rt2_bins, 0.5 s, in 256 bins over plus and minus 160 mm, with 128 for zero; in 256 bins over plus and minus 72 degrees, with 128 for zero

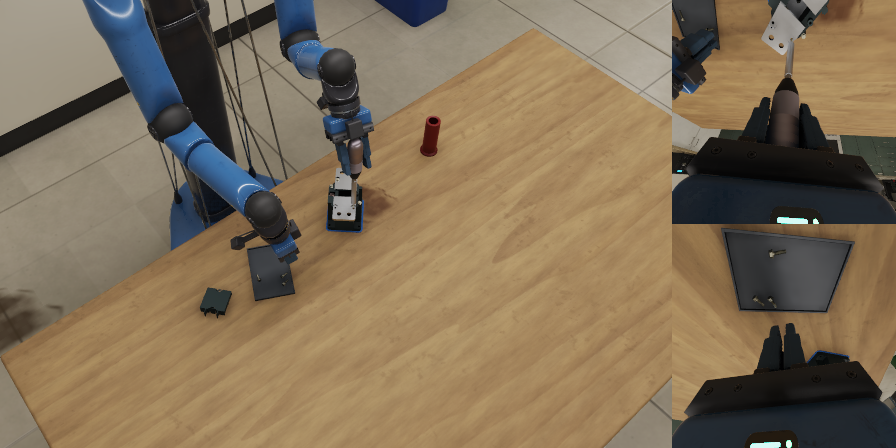R 522 -135 67, 0 22 -98, -97 22 5, 8. L 531 58 253, 45 -12 -88, 26 96 0, 39. Base. Camera 1242 -577 1359, -45 37 -81, 64 77 -1

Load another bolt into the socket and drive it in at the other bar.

0 130 125 107 116 127 153 232 128 128 128 128 128 128 252 128 128 128
